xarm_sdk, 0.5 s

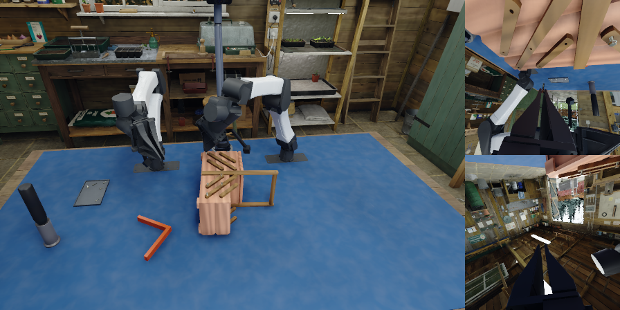R 404 -232 276, 78 63 -2, -63 78 -2, 9. L 276 -86 215, -33 -60 -73, 86 -51 3, 6. Camera 1113 -134 744, -82 14 -55, 15 99 2
right.set_servo_cartesian([403.6, -232.0, 275.8, -129.2, 88.4, -90.4])
right.set_gripper_position(101)
left.set_servo_cartesian([275.7, -85.6, 214.6, 177.4, 42.8, 57.4])
left.set_gripper_position(67)

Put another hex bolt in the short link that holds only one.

right.set_servo_cartesian([415.2, -303.2, 239.7, -240.5, 67.0, -225.2])
left.set_servo_cartesian([269.4, -73.4, 194.4, 180.7, 39.8, 60.3])
left.set_gripper_position(0)
